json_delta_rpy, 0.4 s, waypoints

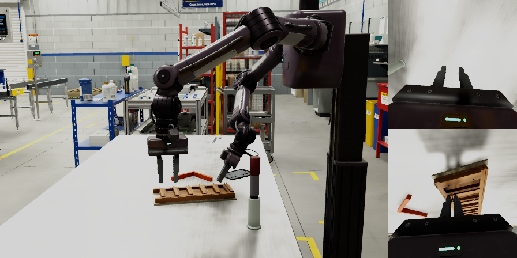R 382 -7 821, 49 3 -87, -5 100 1, 6. L 520 483 976, 0 0 -100, 97 26 0, 31. Base. Camera 348 1609 1336, 8 -98 -19, -100 -8 -1

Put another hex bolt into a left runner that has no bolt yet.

{"right": {"position": {"x": 0.7, "y": -0.2, "z": -5.9}, "grip": 0.00}, "left": {"position": {"x": 0.0, "y": -0.1, "z": 0.1}}}
